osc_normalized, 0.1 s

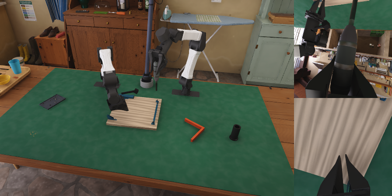R 404 -49 69, -13 19 -97, 86 50 -1, 12. L 348 108 310, 79 -33 -52, 39 92 0, 35. Camera 1441 267 916, -80 -15 -58, -18 98 0

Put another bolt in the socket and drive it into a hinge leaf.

[0.061, -0.117, 0.001, -0.013, -0.002, -0.099, 0.67, -0.017, -0.126, 0.018, -0.003, 0.002, -0.003, 0.33]
